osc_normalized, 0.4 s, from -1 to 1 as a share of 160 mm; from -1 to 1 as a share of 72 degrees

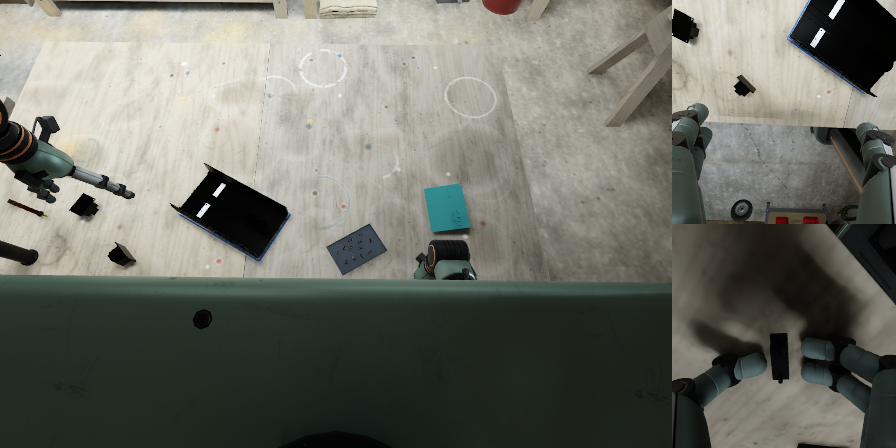R 298 -232 0, 0 1 -100, -68 73 1, 26, tips 0 -22 129, 12 21 131, -12 21 131. L 387 487 338, 0 0 -100, 0 -100 0, 126, tips 0 75 145, 12 -74 147, -12 -74 147. Base. Camera 107 3 907, 36 0 -93, 1 -100 0

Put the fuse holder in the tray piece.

[0.000, 0.000, 0.000, 0.000, 0.000, 0.000, 0.70, 0.000, 0.038, -0.001, 0.000, -0.031, -0.001, 0.000, -0.031, -0.001, 0.000, 0.000, 0.000, 0.000, 0.000, 0.000, -1.00, 0.000, 0.000, 0.000, 0.000, 0.000, 0.000, 0.000, 0.000, 0.000, 0.000, 0.000, 0.000]
